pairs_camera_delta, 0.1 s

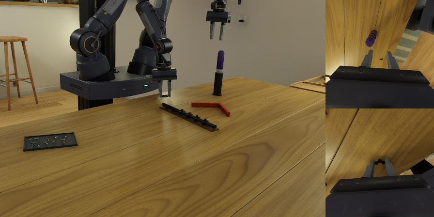R 11 -66 1470, 4 95 31, -100 6 -5, 29. L 263 -349 1533, -6 95 30, -83 -21 51, 38. Base. Camera 397, 5 -95 -30

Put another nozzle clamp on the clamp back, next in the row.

R: position x=+1 y=+1 z=+1 rotation rx=-0.3 ry=-7.8 rz=+1.5 grip=-4 | L: position x=+0 y=+0 z=+0 rotation rx=+0.1 ry=+0.0 rz=+0.0 | base forward=+0 left=+0 turn_left=+0.0
